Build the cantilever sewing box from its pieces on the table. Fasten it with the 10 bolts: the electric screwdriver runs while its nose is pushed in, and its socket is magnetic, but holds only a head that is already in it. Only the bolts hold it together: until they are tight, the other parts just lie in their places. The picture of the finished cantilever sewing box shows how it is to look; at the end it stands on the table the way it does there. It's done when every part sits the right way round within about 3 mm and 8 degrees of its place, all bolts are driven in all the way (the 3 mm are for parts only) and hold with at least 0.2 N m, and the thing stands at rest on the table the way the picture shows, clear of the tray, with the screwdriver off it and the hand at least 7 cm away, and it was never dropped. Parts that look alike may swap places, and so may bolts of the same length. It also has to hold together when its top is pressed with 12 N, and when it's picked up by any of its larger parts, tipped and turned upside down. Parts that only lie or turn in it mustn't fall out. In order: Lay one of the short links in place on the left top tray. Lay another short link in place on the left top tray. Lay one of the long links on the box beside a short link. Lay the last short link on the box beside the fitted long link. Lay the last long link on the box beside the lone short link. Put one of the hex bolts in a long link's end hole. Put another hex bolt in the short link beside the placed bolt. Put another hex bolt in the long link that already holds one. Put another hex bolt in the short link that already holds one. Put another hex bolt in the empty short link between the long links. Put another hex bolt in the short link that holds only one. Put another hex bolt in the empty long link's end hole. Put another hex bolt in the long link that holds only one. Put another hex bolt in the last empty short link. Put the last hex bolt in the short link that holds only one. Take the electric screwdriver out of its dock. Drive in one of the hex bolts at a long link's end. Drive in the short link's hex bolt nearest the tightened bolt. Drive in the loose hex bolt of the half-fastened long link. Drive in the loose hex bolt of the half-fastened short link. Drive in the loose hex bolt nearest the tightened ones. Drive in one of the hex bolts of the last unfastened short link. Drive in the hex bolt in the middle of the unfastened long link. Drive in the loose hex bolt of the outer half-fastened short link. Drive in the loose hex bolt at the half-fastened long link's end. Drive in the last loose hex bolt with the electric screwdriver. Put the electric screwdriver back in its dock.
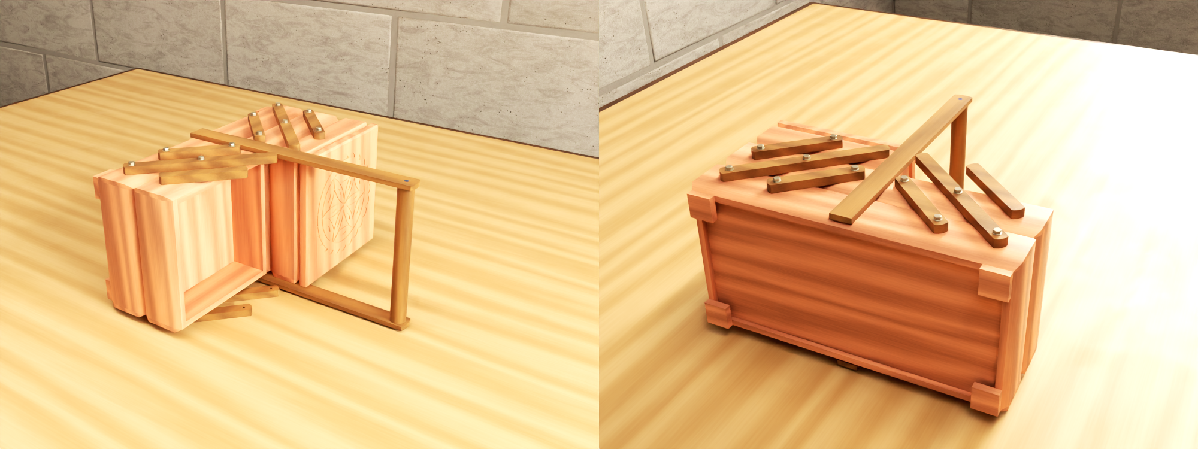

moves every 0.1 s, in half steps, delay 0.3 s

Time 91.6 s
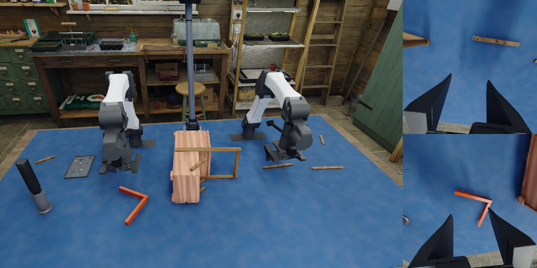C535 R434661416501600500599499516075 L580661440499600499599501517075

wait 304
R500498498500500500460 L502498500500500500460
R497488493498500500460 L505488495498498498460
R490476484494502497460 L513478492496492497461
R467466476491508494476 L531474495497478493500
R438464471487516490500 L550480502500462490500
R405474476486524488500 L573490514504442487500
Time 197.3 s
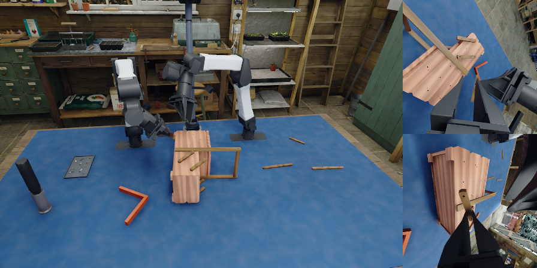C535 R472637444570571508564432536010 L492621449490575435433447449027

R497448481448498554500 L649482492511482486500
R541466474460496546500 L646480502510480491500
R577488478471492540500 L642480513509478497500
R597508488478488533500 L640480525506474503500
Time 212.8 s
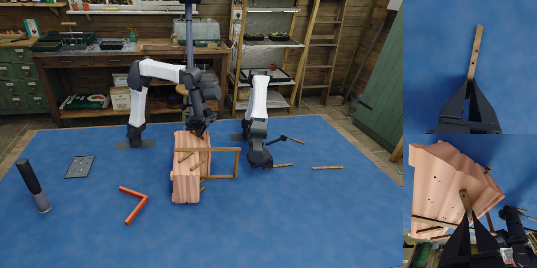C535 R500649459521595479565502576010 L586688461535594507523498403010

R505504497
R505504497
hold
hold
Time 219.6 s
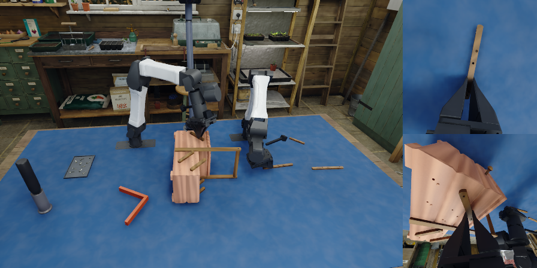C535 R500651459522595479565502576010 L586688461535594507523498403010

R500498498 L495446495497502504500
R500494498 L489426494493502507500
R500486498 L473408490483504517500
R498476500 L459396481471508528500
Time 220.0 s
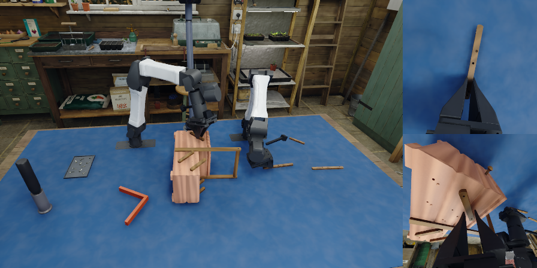C535 R500651459522595479565502576020 L585687460535594506523497403010

R496464501 L440388470457512538500
R491454503500502502507 L428384460446516544500
R491450505504502503500 L416386458441518549500
R487450506506504503500 L408388458441518551500
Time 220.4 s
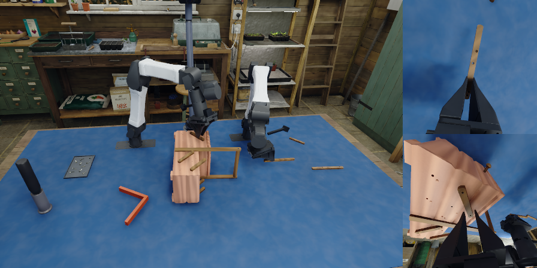C535 R501649459523595478565502576020 L583674457530595495523488403010

R485456508518514499500 L397388461443520553500
R483464507532528493500 L387388463444522556500
R481470503545542483500 L378392466448524558500
R483474503555552475500 L371398471451526561500
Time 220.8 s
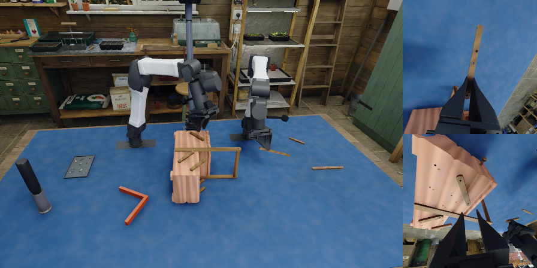C535 R502640458525594477565501576027 L572654451507592462521462410010

R489474504560556469500 L363408469457528562500
R498466502563560464500 L359416471461528563500
R504460501565560460500 L353420470463528563500
R505452497566560458500 L351420471463528563500
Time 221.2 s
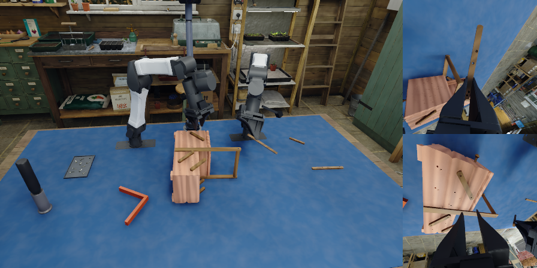C535 R499636455528595486576487564027 L558641447483580443522447418010

R505444495568560457500 L350416473465528563500
R506434487566558456500 L352408477463526565500
R505426483566556454500 L355400484463526567500
R502420476566556454500 L359394495462526569500
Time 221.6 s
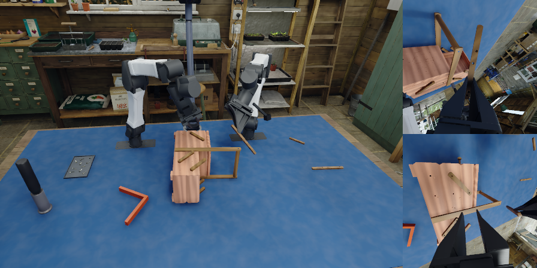C535 R496632452543590502587458527027 L537630444452560436526440424010

R495412471567554452500 L372390503463526567500
R487408465569554451500 L389390510465524563500
R486406463565548450500 L411398514470520556500
R486410463561544451500 L431408515474516548500
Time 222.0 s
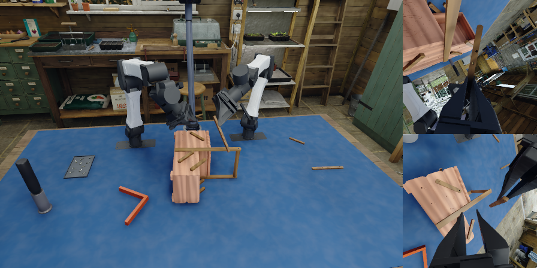C535 R494624448561579512579440488027 L517621444431535437533438429010

R500426474550532458500 L454426511480512537500
R517450485540522466500 L473442506485508528500
R529472495
R531488497514508486500
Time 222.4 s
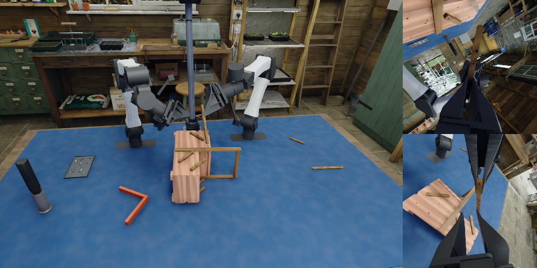C535 R491615442577563514561435455027 L505612446420513441540438432010

R524496492
R513502484
R507504481
R505504483 L498494502497502504500
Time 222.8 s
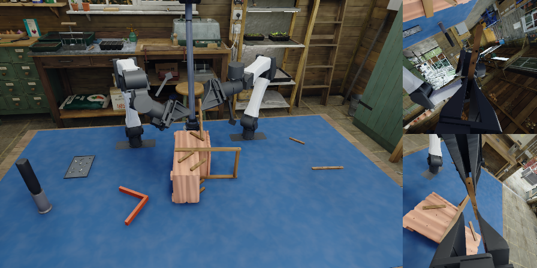C535 R493611440584551516549438439027 L502606446418502443544439434010

L498494502
hold
hold
hold
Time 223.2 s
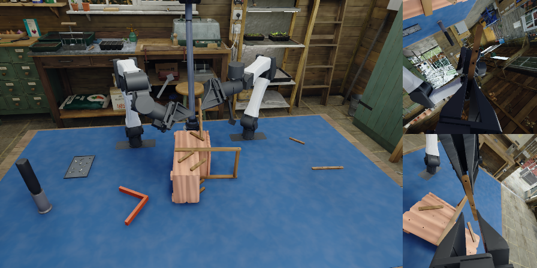C535 R494612438585550515547437438027 L502606446418501443545439435010

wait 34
R502496498
R510500502499502496500
R517504505
R527504507499506494500
R534500504
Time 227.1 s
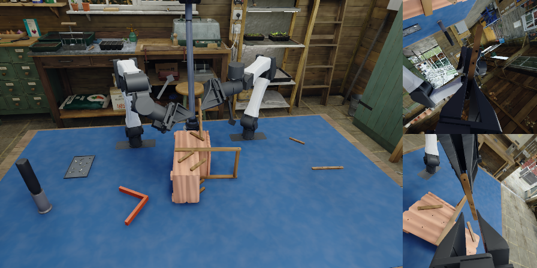C535 R495612438585550514547437438027 L502606446418500443545439435010

R535500500497508493500
R532502493495510495500
R526504490
R520502487
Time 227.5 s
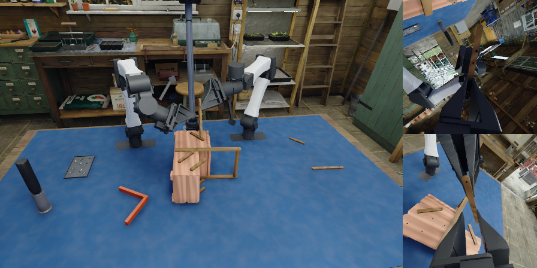C535 R497614440586549515546437437027 L502606446418500443545439435010

R514500488
hold
R505500493
R503500494498502500480
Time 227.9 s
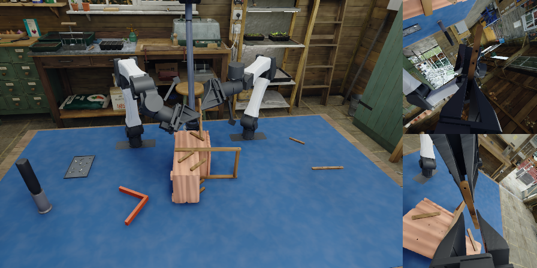C535 R501614441587547513544436436027 L502606446418500443545439435010

hold
hold
hold
hold
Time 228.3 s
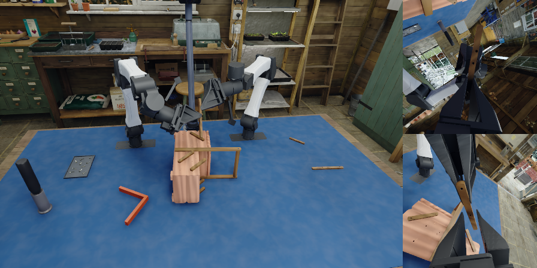C535 R502614440588547511543435437027 L502606446418500443545439435010

hold
R501500496498502500490
hold
hold
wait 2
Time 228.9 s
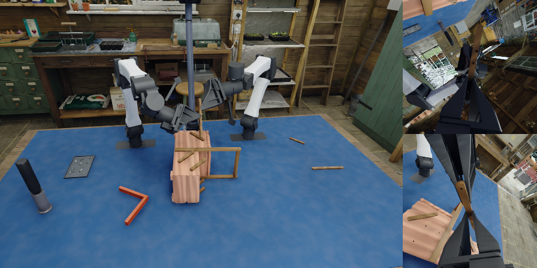C535 R502614440588547511543435437011 L502606446418500443545439435010

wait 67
L498492502497502504516
hold
hold
hold
L500494502500502502500
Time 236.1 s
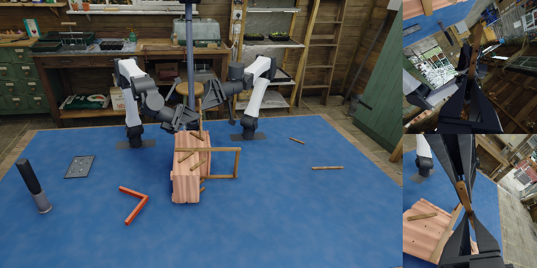C535 R502614440588546511542435437011 L502606446418500443545439435023

L501494504
L505494507
L512494512
R496502499497500504500 L523496520
R483508503493496507500 L536502528
R476522512481490515500 L542502525504500499500
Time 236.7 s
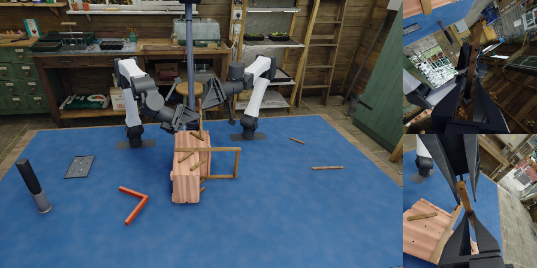C535 R502614440588546511542435437011 L502605446417499444545439435026

R477548529469478525500 L545496511511494498500
R483574542458468536500 L551500496517486497500
R486592548448458542500 L569520487527476494500
R488600551443452547500 L592550485537466494500
